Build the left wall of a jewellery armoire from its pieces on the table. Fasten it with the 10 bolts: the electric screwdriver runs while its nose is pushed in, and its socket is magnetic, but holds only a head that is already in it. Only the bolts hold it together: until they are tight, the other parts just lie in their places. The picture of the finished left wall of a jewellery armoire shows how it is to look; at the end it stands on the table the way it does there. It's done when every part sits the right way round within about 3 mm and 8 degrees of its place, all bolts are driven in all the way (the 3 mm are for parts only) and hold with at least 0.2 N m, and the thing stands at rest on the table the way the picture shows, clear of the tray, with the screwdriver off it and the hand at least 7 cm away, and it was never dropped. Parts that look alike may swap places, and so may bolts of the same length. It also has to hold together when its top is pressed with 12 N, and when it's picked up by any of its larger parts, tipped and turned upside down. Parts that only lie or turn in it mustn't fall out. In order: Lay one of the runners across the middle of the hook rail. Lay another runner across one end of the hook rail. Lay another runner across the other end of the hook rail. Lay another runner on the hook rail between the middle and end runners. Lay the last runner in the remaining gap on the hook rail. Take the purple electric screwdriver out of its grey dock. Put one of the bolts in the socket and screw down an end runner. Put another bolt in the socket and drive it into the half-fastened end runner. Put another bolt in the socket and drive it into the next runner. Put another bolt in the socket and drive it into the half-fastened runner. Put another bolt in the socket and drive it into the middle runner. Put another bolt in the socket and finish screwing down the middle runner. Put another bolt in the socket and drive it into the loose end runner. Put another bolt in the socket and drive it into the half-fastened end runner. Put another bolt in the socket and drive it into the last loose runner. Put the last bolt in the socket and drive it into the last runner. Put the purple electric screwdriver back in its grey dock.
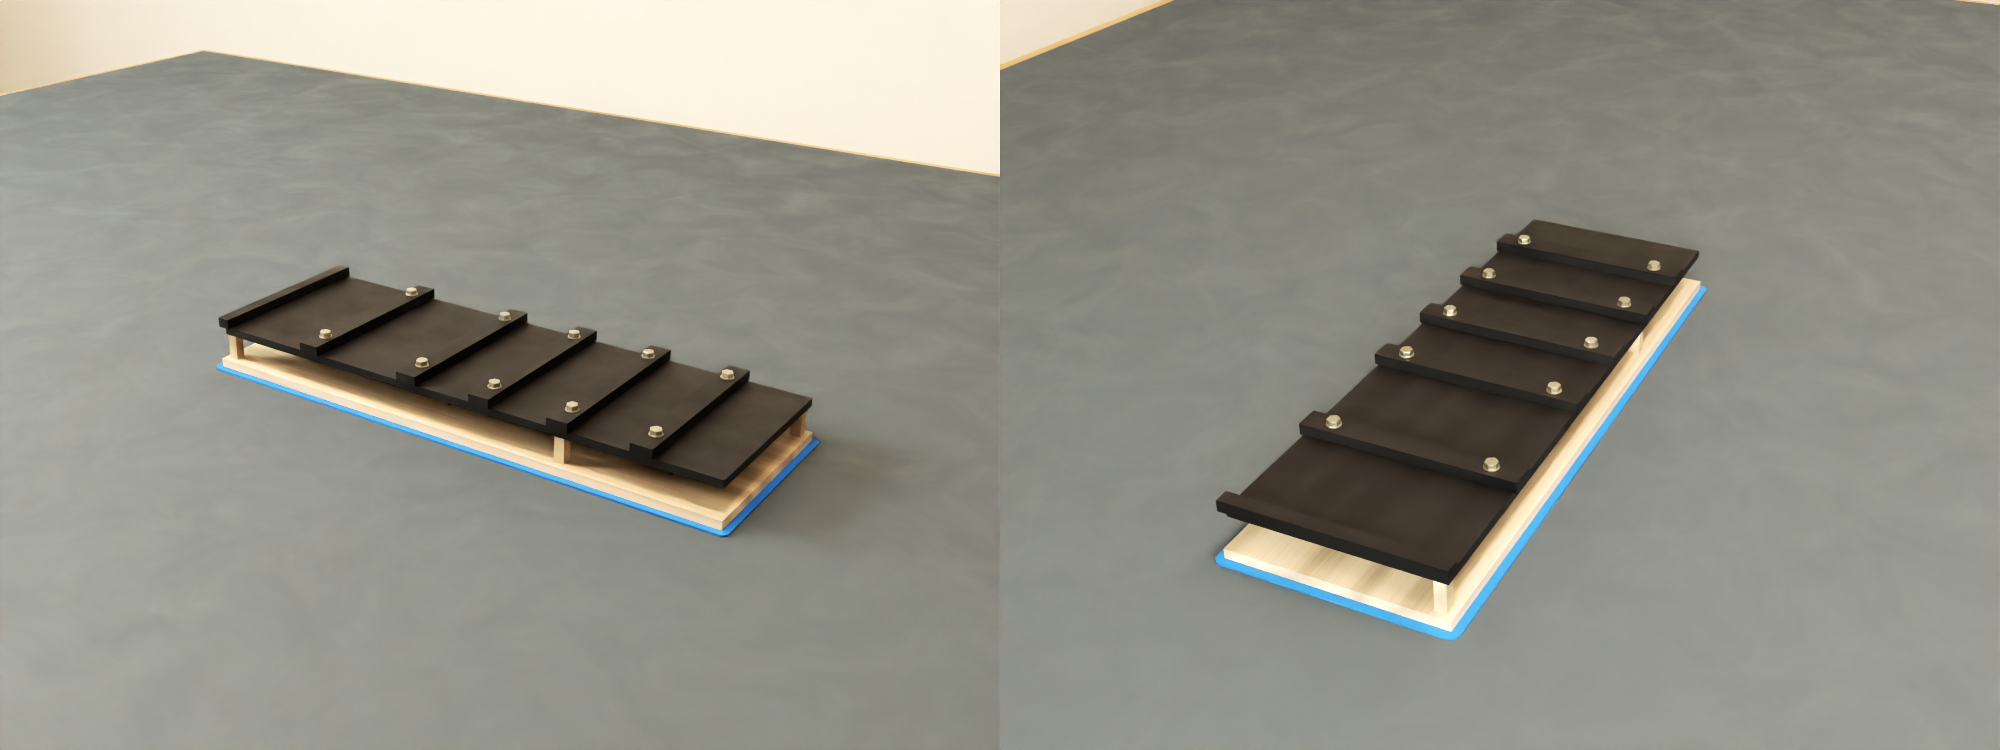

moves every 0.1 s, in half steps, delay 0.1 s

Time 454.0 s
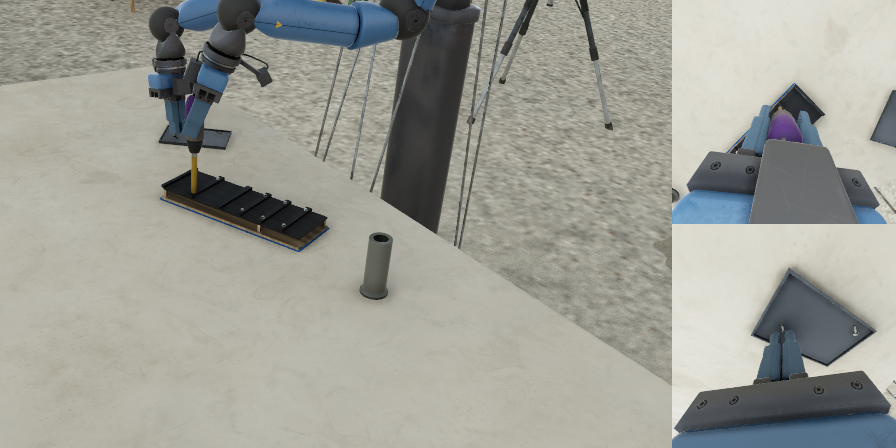C529 R429679664513598483576501565006e485594712 L447645589465594496491501600037e540591623

hold
hold
hold
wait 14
R498500499502502501500
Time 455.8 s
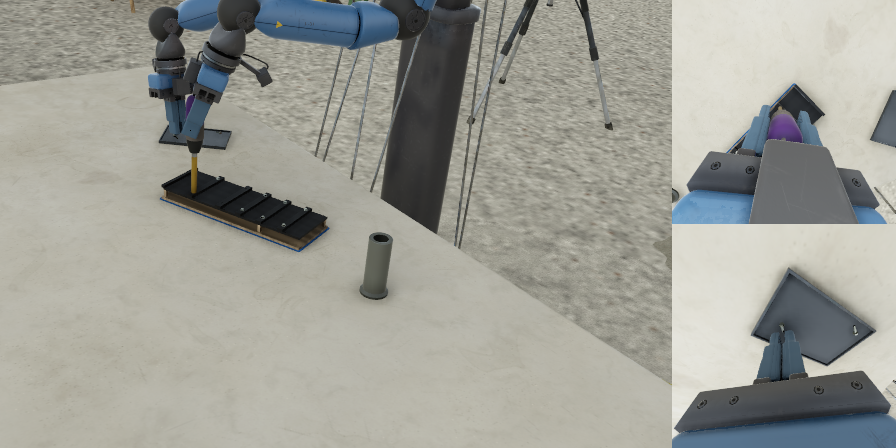C529 R429679664514598483576501565006e485594712 L447645589465594496491501600037e540591623

R500502500505504504500
R501506498506506505500
R500506497508508506500
R498506499508508506500
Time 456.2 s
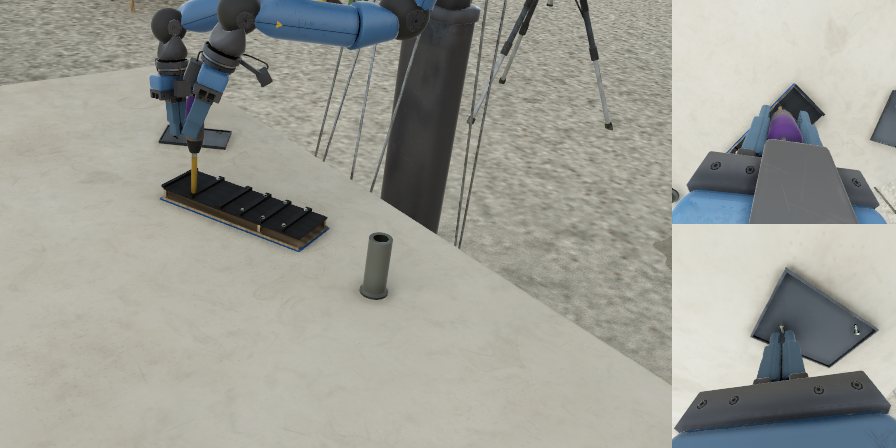C529 R429680664510599486578501562006e486594712 L447645589465594496491501600037e540591623

R497508500506506505500
R499512502505504504500
R500512500503502502500
R501510498
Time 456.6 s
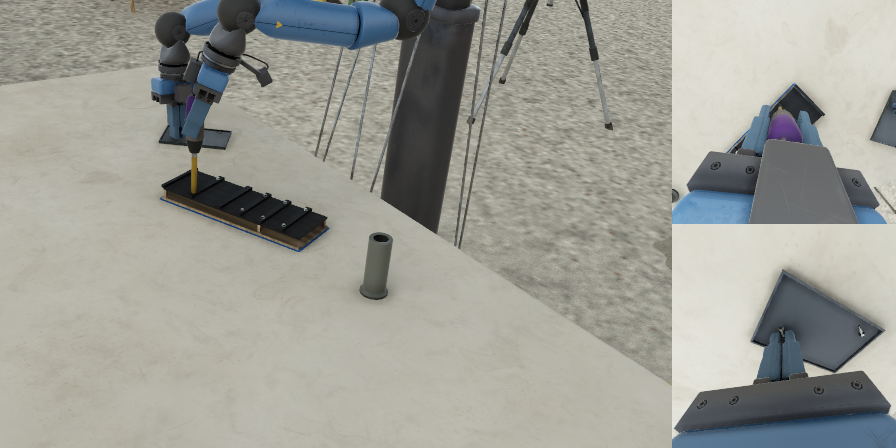C529 R429682664506599490581501559006e486594711 L447645589465594496491501600037e540591623

hold
R498502499
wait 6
R498502499500500500494
hold
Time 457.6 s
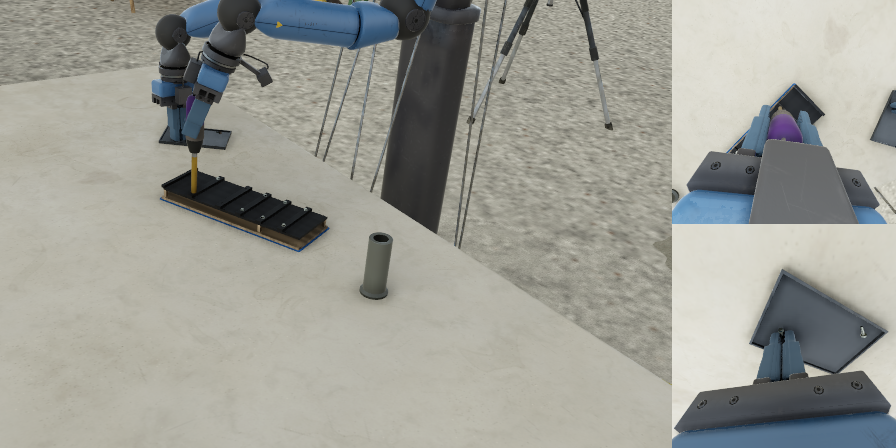C529 R429682664506599490581501559006e486594711 L447645589465594496491501600037e540591623

hold
hold
hold
R500488500500502500500
R501466498500506500500
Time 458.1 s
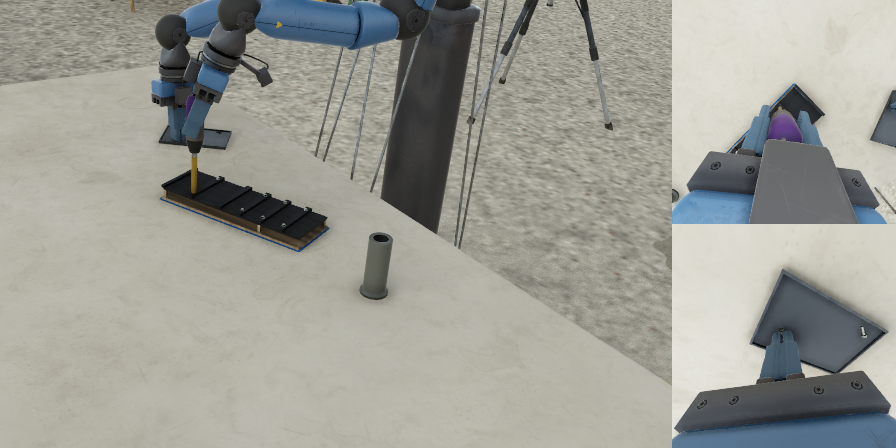C529 R429682664506599490581501559002e486594711 L447645589465594496491501600037e540591623

R507458491504524501500
R517470481508550503500
R525482471509568502500
R527490468509572502500
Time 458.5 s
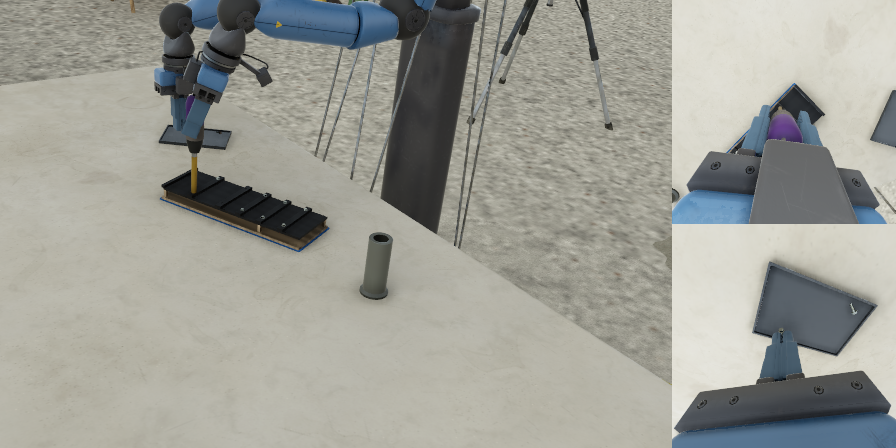C529 R431675662503600492591501542002e489594713 L447645589465594496491501600037e540591623

R529494469510574500500
R530494470510574500500
R532492472511574499500
R534494473512574494500
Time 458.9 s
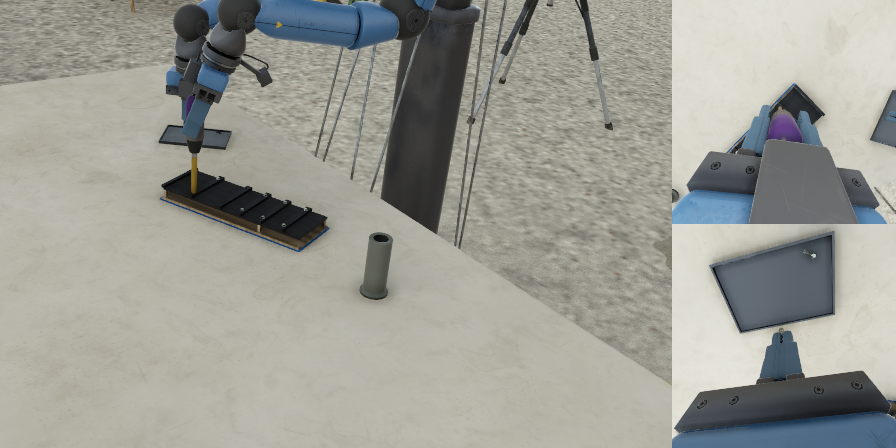C529 R437673655499600499599501487002e490594712 L447645589465594496491501600037e540591623

R535494471515572491500
R533494470516572489500
R532494472517570485500
R534494473516570479500
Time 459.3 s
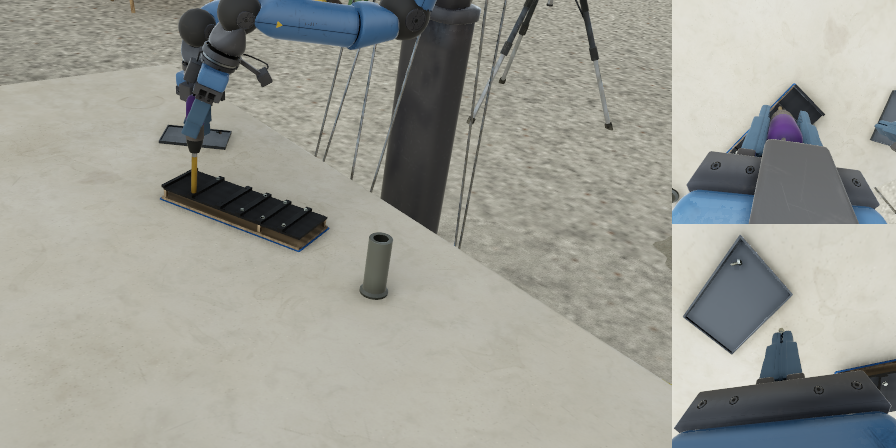C529 R445672649506599509578501437002e487593706 L447645589465594496491501600037e540591623

R535494471516570477500
R537492468514568473500
R539494467510566467500
R537496465507564465500
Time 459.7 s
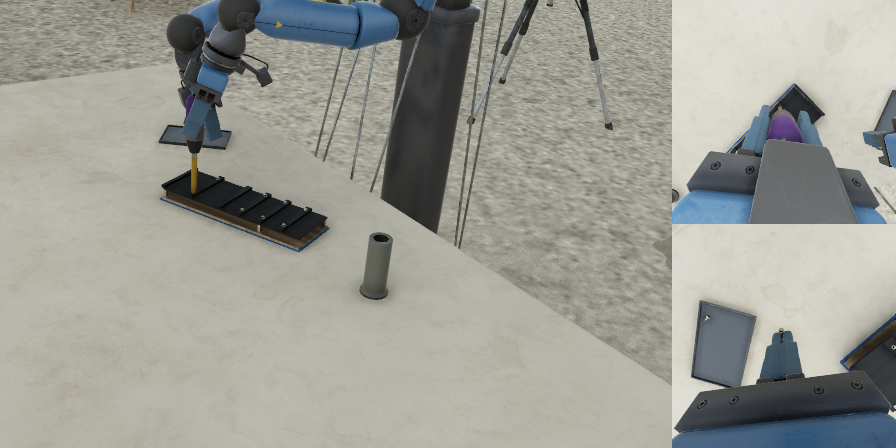C529 R453671643528595511535500406002e481591697 L447645589465594496491501600037e540591623

R534496466504564462500
R533494464498562460500
R533492464492562458500
R530492465489560459500
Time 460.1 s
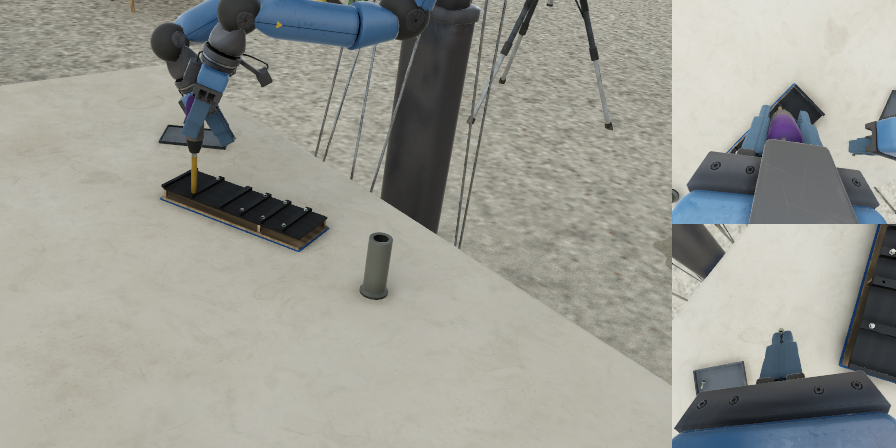C529 R461670635555583493488500401002e476589694 L447645589465594496491501600037e540591623

R528492464483560459500
R528492461478562463500
R523492460474562465500
R521492460470560467500
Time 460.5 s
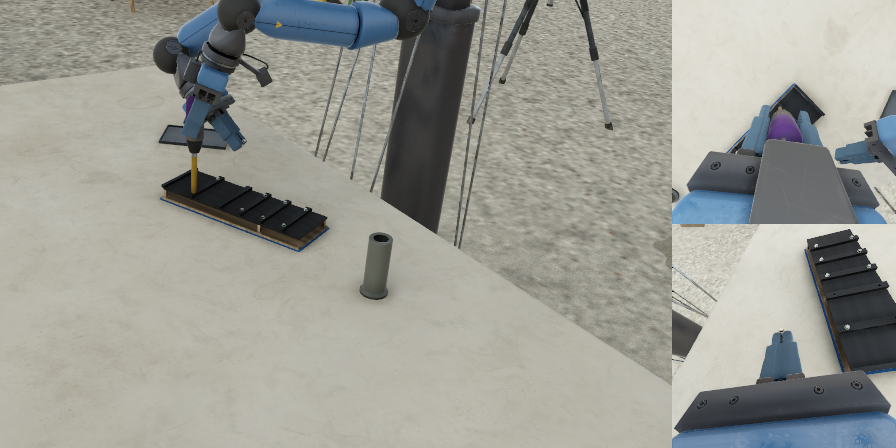C529 R467668627566561456445500417002e477591700 L447645589465594496491501600037e540591623

R521492456470556474500
R528492448470550480500
R526498450480536487500
R521504456489520494500
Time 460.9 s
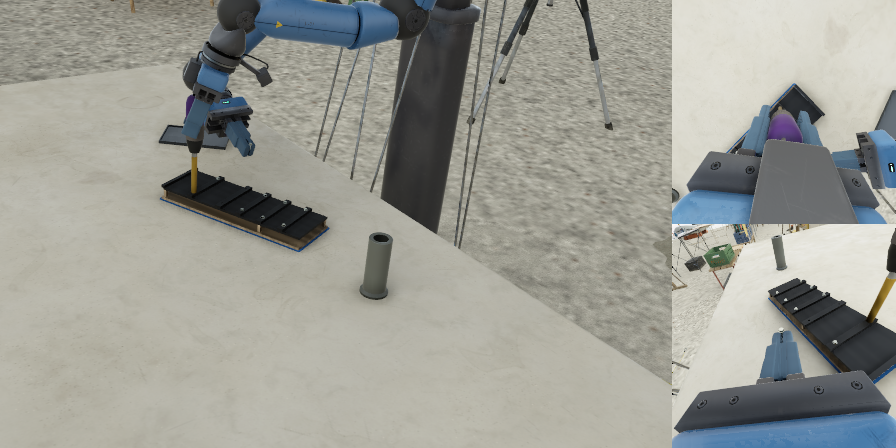C529 R473666617551534421416500446002e485593706 L447645589465594496491501600037e540591623

R515504471
hold
hold
R500500500
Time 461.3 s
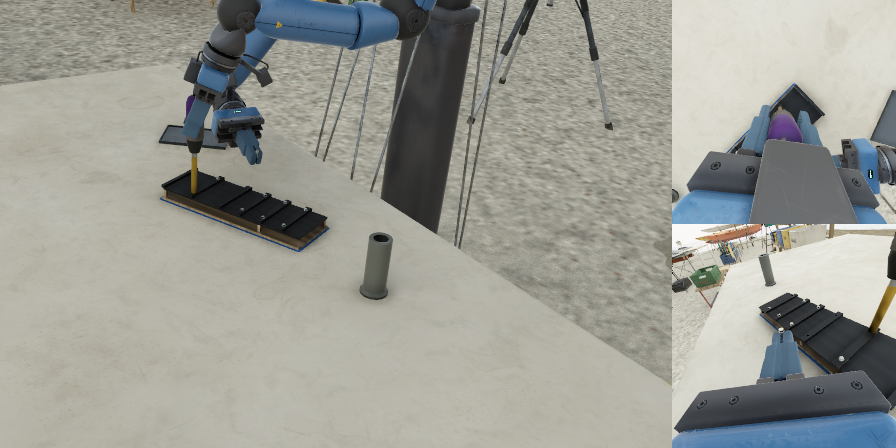C529 R476666610545529415412500453002e485593704 L447645589465594496491501600037e540591623

hold
hold
L502512501
hold
L500514500
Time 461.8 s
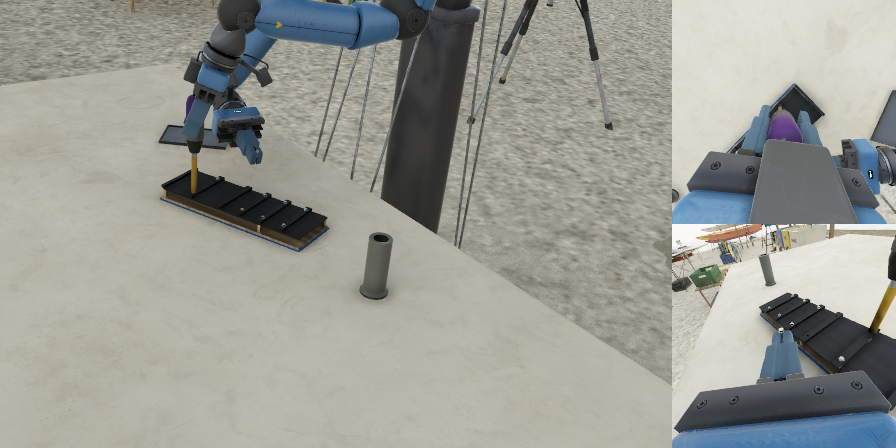C529 R476666611545529415412500453002e485593704 L447645589465594496491501600037e540591623

L500516500
hold
L502504501
L503472502
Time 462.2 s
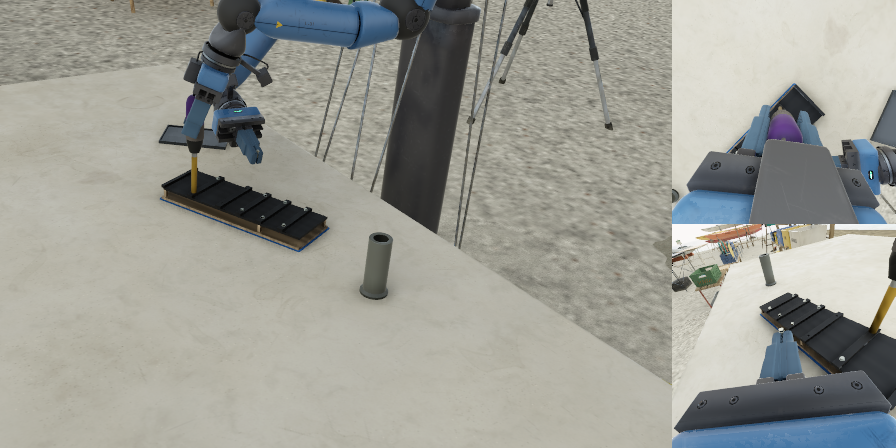C529 R476666611545529415412500453002e485593704 L447645589465594496491501600037e540591623

L503454502
L502464501
hold
hold
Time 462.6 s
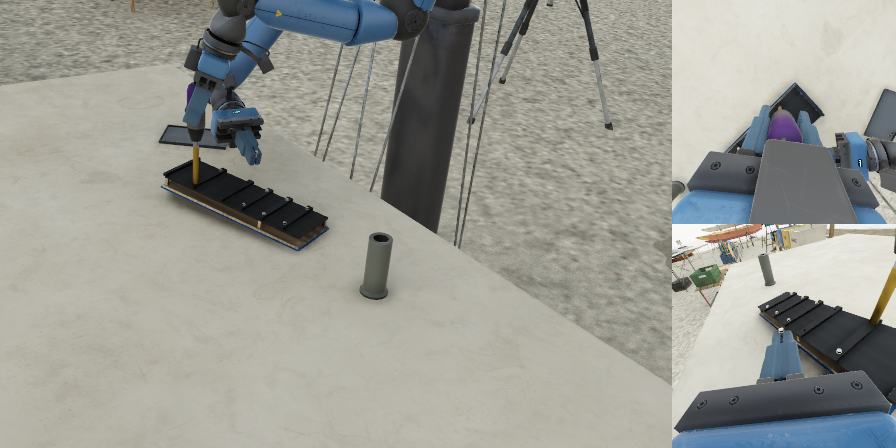C529 R476666610545529415412500453002e485593704 L447639589466594497491500600037e540591623

hold
hold
hold
hold
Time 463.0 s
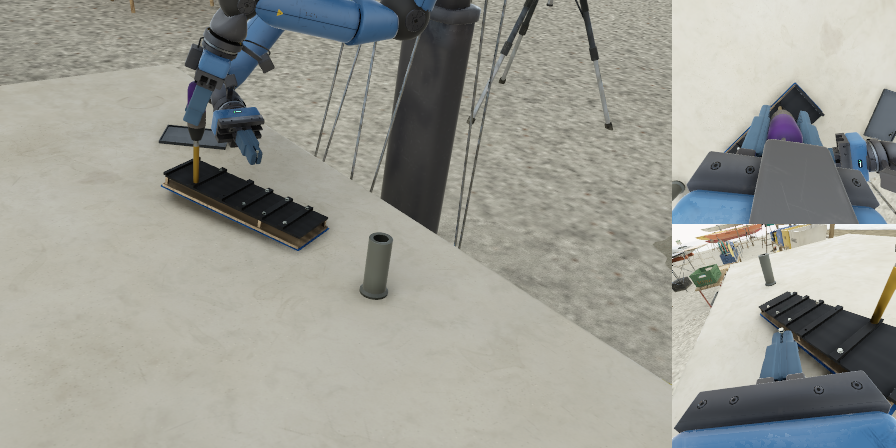C529 R476666610545529415412500453002e485593705 L447639589466594496491501600037e540591623

hold
hold
hold
hold
hold
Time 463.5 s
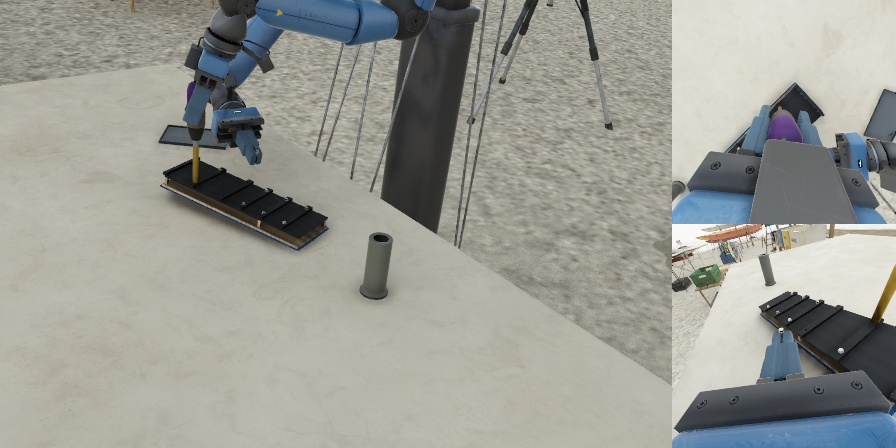C529 R476666610545529415412500453002e485593704 L447639589466594496491501600037e540591623

hold
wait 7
L499504502
L499516502
L499522502
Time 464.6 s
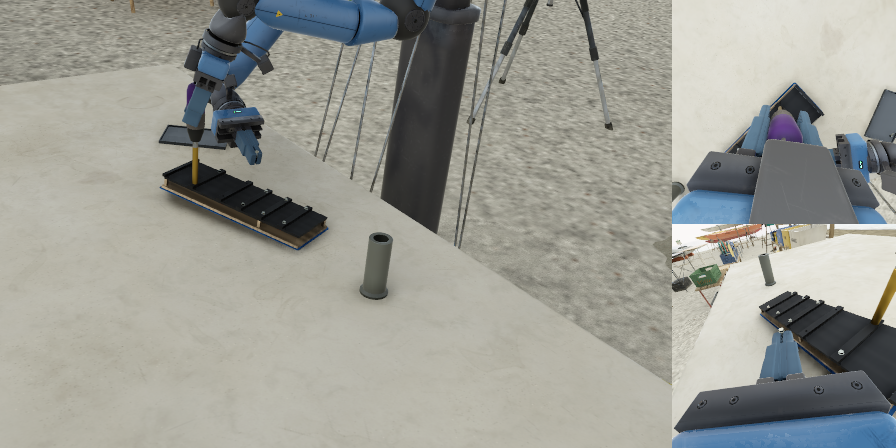C529 R476666610545529415412500453002e485593704 L447640589466594496491501600037e540591623

L500520500
L500516500
L502512501
L502512501
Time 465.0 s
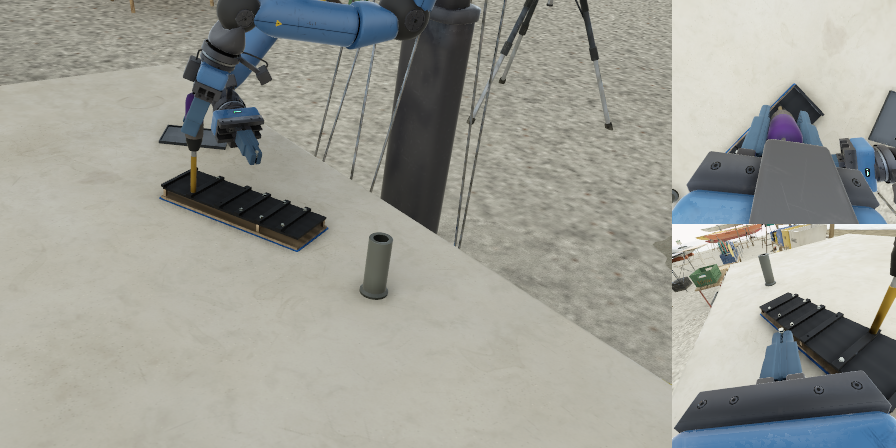C529 R476666610545529415412500453002e485593704 L446644589465594497491500600037e540591623

L502518501
L503516500
L502514501
L502516501
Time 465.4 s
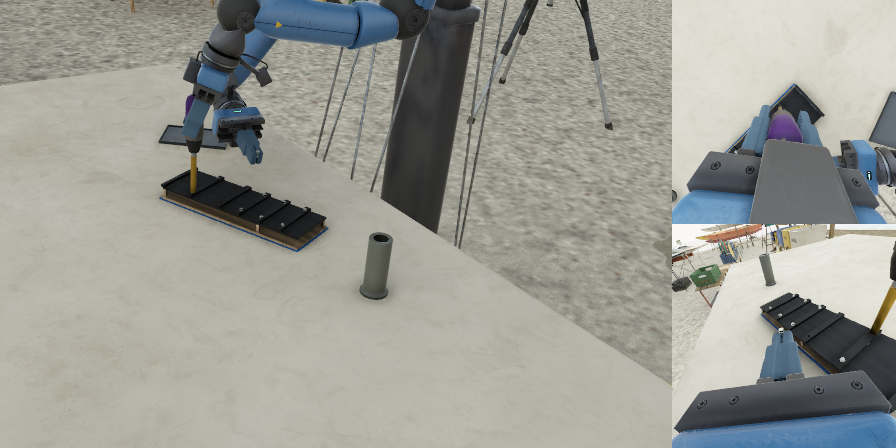C529 R476666611545529415412500453002e485593704 L446645589465594496491501600037e540591623

hold
L503516500
hold
L501490498
L501454496
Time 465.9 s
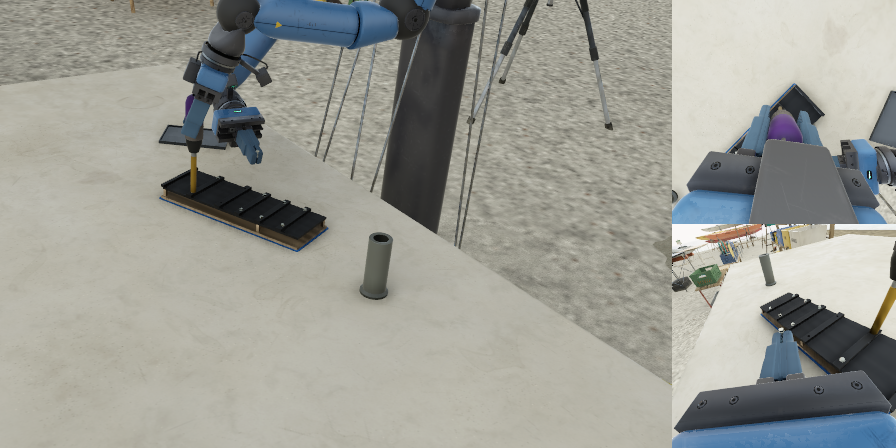C529 R476666611545529415412500453002e485593704 L446645589465594496491501600037e540591623

R498500499 L501450496
hold
L503492502
hold
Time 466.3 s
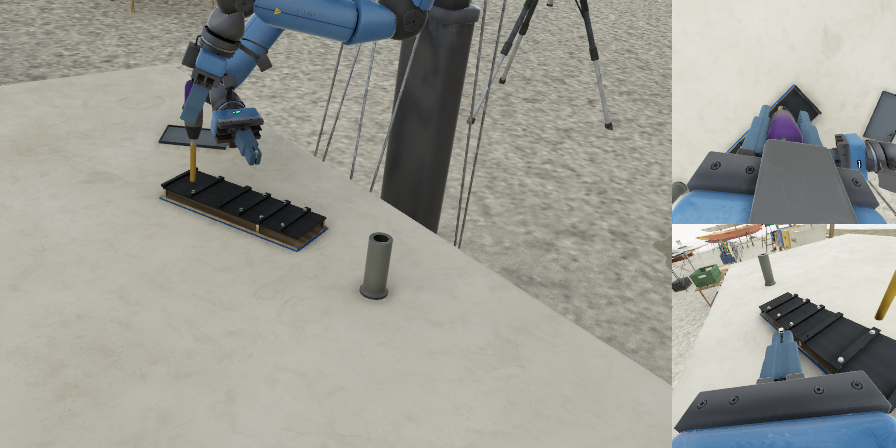C529 R476666610545529415412500453002e485593704 L446638588466594496491501600037e539591623

hold
hold
hold
hold
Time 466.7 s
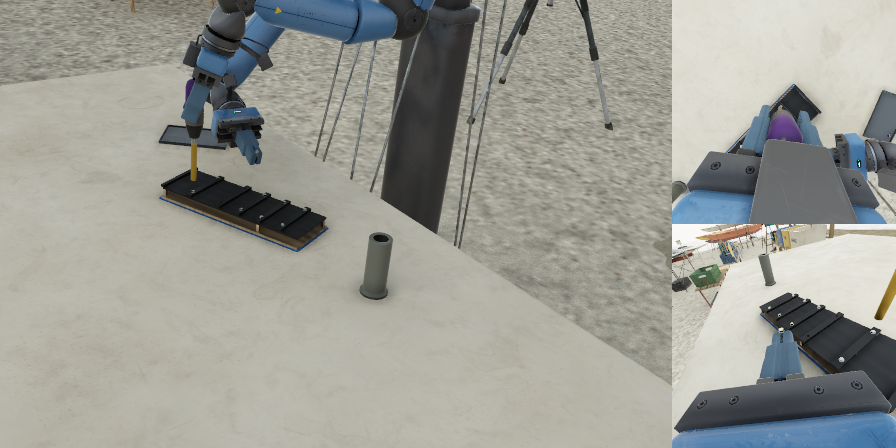C529 R476666610545529415412500453002e485593704 L446638589466594496491501600037e539591623

hold
L506494505500496500500
L519484515500488500500
L534474524500480500500
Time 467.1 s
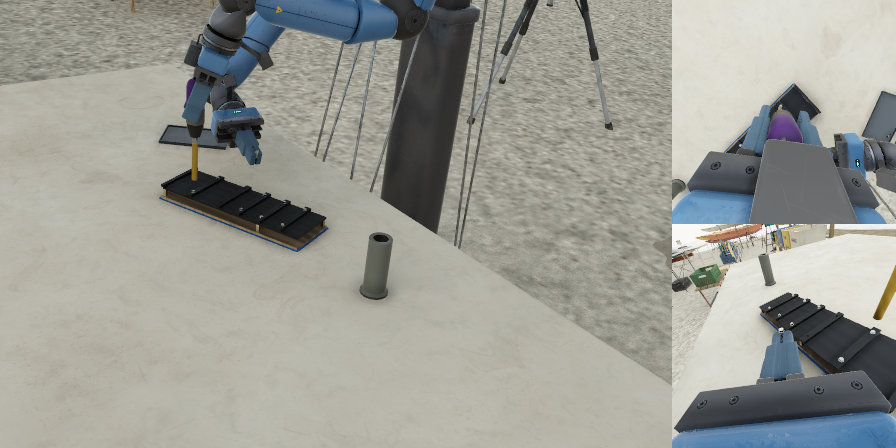C529 R476666610545529415412500453002e485593704 L447637589466594496489501599037e540591623

L550462536500470500500
L561456545500462500500
L566458549500464500500
L563466546500470500500
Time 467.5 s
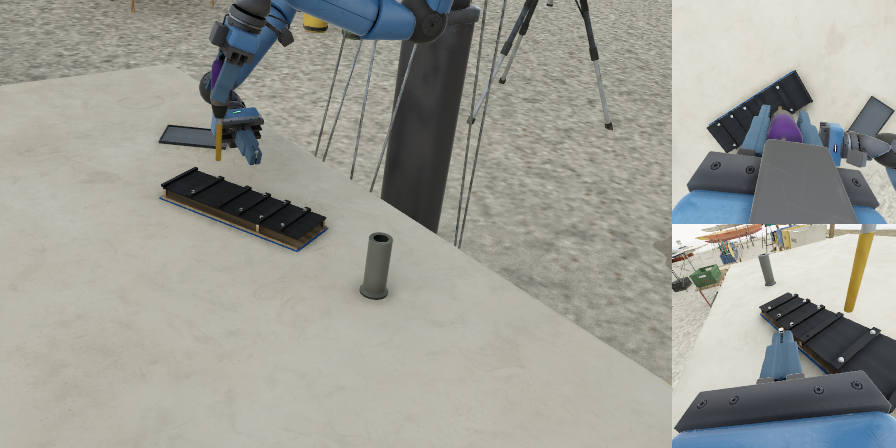C529 R476666610545529415412500453002e485593704 L459629597467594487466501594037e549594629

L554480542500480500500
L545494537501490498500
L538502532
L529502525
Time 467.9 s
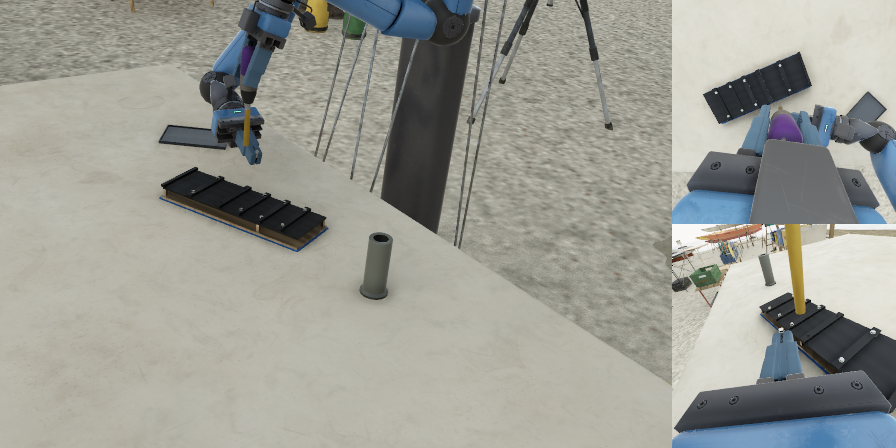C529 R476666610545529415412500453002e485593704 L470625606470594483454501589037e561595633

L515500514
hold
hold
hold
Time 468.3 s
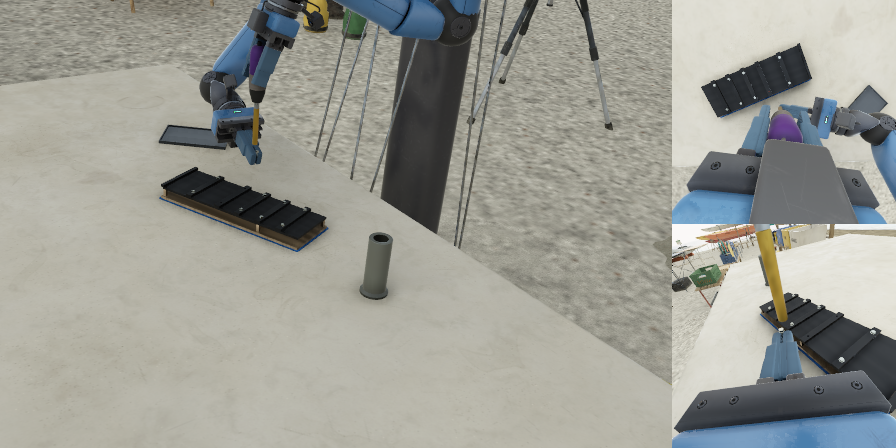C529 R476666610545529415412500453002e485593704 L473626609470594484454501589037e565595634

hold
hold
L502498501
hold
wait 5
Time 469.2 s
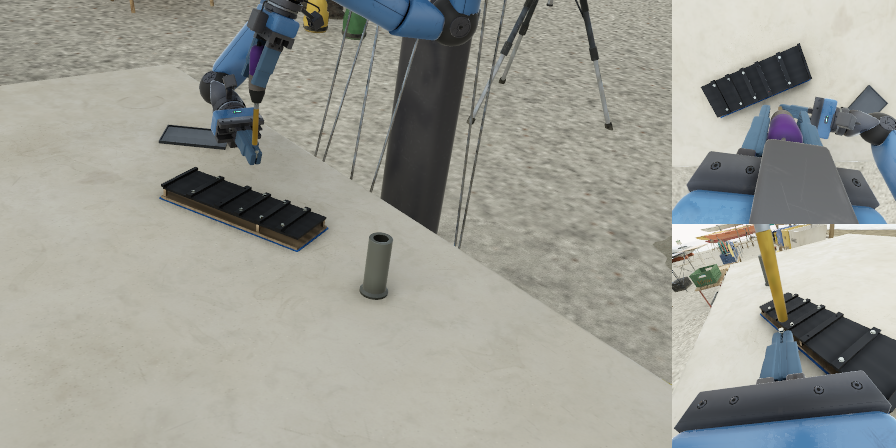C529 R476666610545529415412500453002e485593704 L473626609470594484454501589037e565595634

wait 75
L503504502
L506510505
L508512503
L506508502
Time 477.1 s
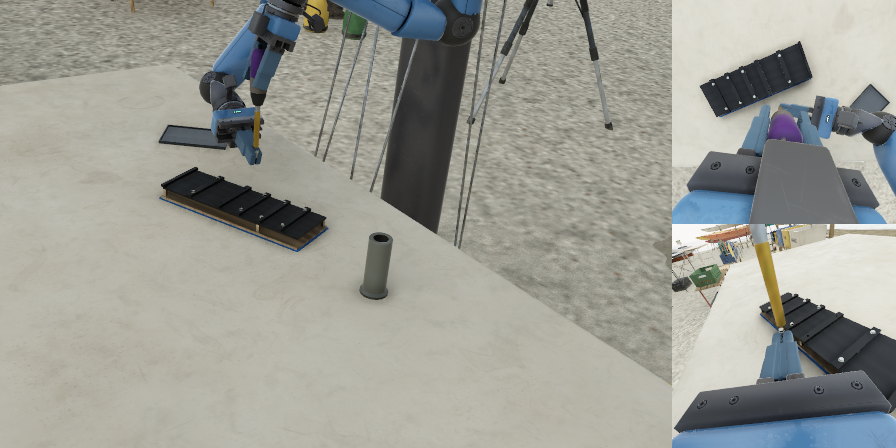C529 R476666610545529415412500453002e485593704 L473628609470594484454501589037e566595634

L502506501
L500506500
L502504501
hold
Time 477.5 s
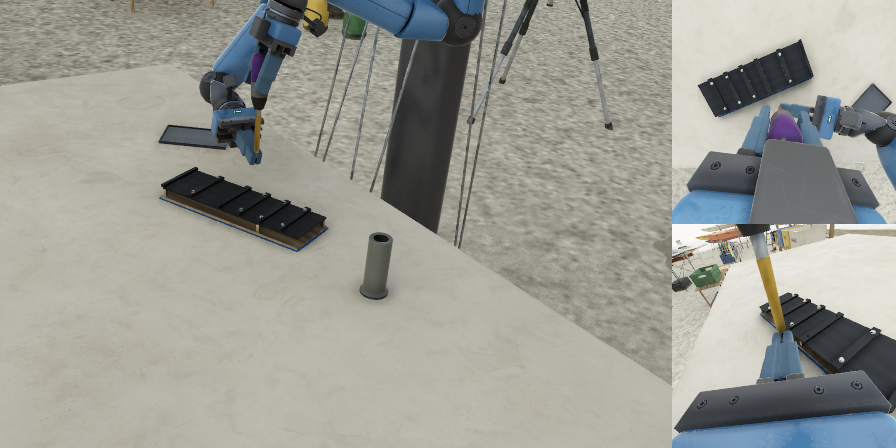C529 R476666610545529415412500453002e485593704 L474629609470594484454501589037e567595634

L503500500
hold
R500498500
L500500500
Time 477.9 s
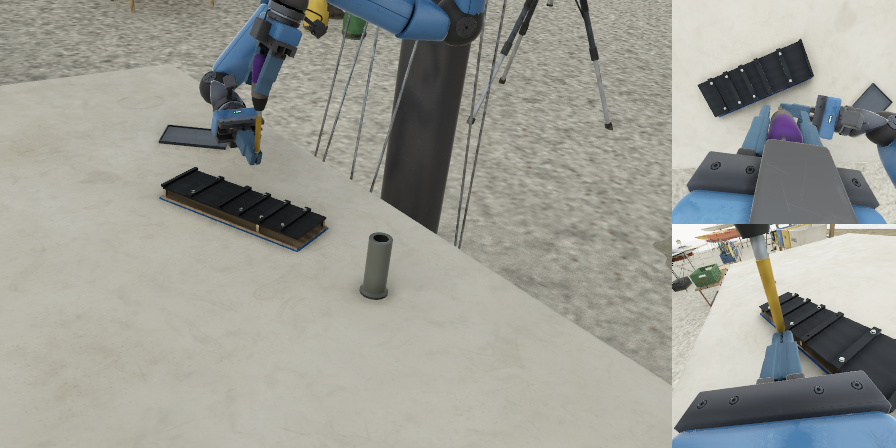C529 R476666610545529415412500453002e485593704 L474630609469594484454500589037e568595635

L497500500
hold
L498498499
L501498498
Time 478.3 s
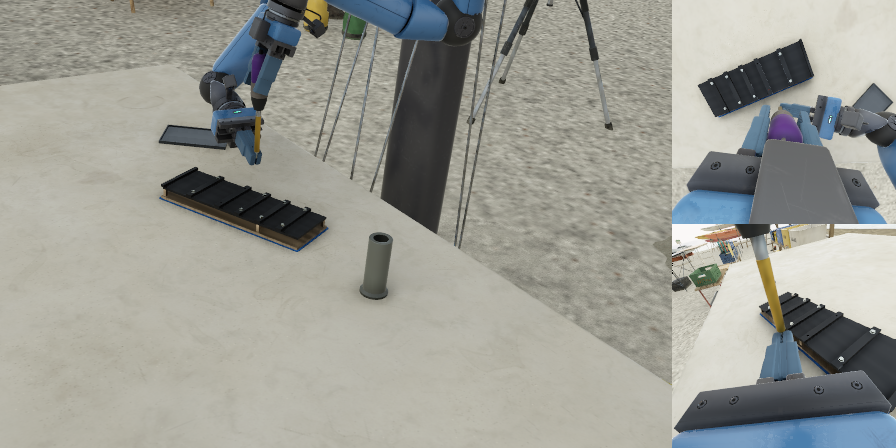C529 R476666610545529415412500453002e485593704 L474630609470594484454501589037e567595634

hold
L503500500
hold
L502500501
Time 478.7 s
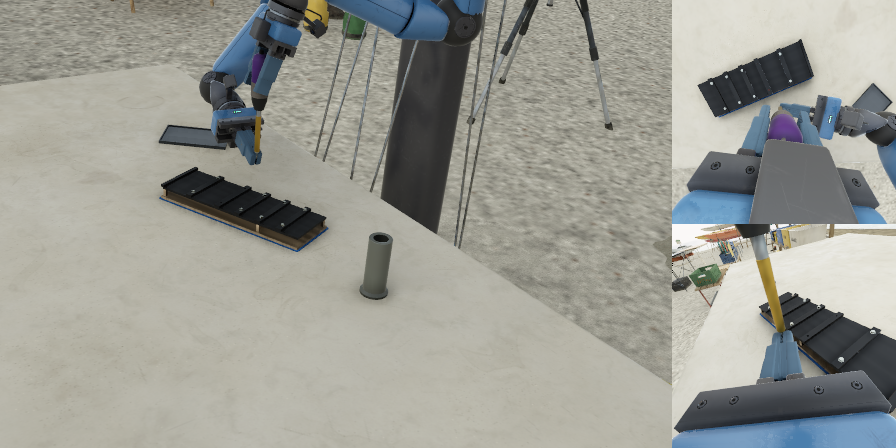C529 R476666610545529415412500453002e485593704 L474630609470594484454500589037e567595635

hold
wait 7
L499498502500506500500
L499498502500518500500
L499498504500528500500
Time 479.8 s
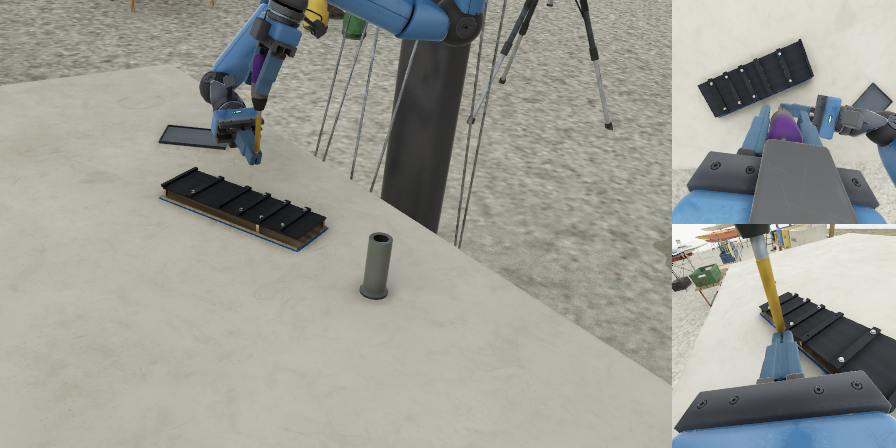C529 R476666610545529415412500453002e485593704 L474630609469594484456500590037e568595635

L500500503500534500500
L500498503500536500500
L500498503500538500500
L499498504500538500500
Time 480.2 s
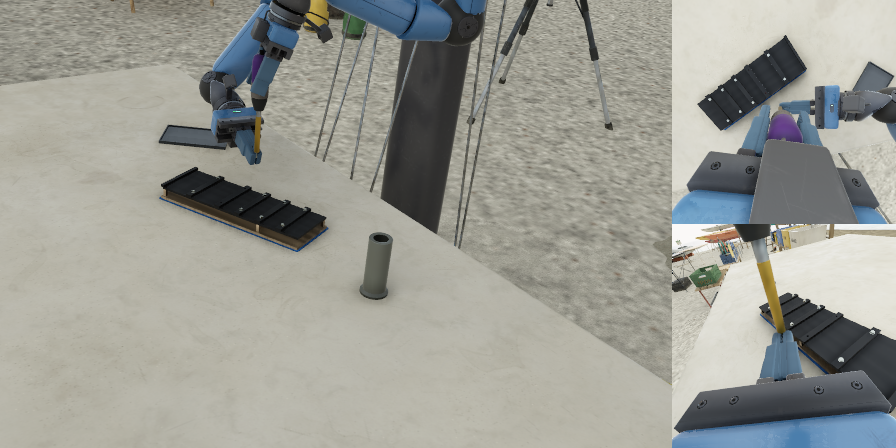C529 R476666610545529415412500453001e485593704 L474630610466594492479500598037e568595635

L502498504500536500500
L502498504500536500500
L502498504500538500500
L500498503498524499500
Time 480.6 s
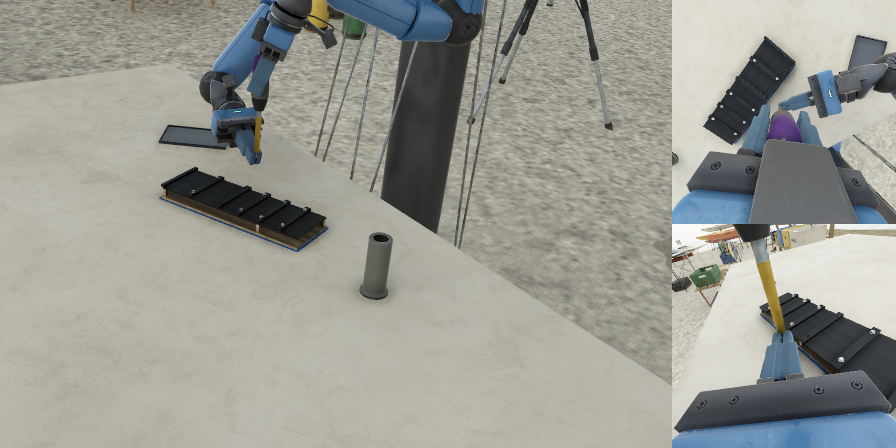C529 R476666610545529415412500453001e485593704 L474630610465594502507500600037e567595635

L500498500498498499500
L500498497500488500500
L500498500500492500500
hold
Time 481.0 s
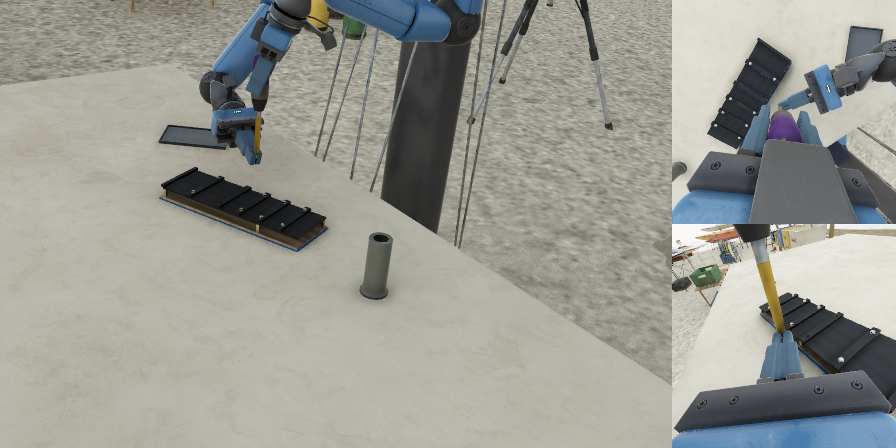C529 R476666610545529415412500453001e485593704 L474630610466594504513500599037e567595635

hold
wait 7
R500500500500500500514
R500500500500500500510
hold
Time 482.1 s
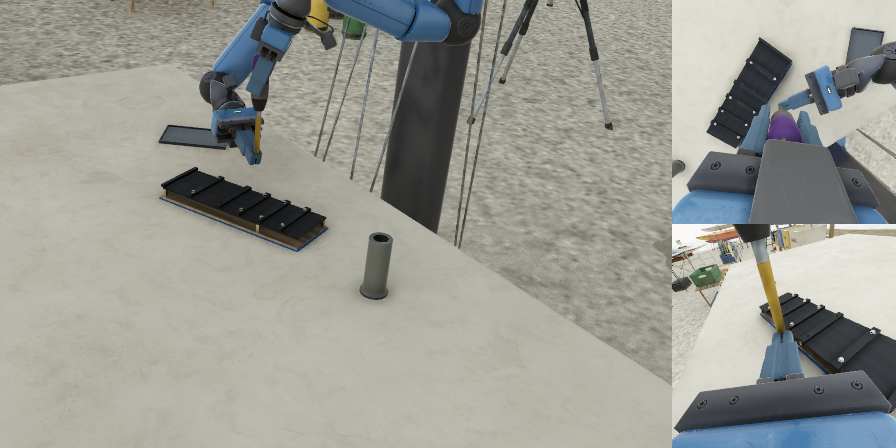C529 R476666610545529415412500453002e485593704 L474630611466594503512501599037e567595635

hold
R499498504
R488494521
R477490543502500501514
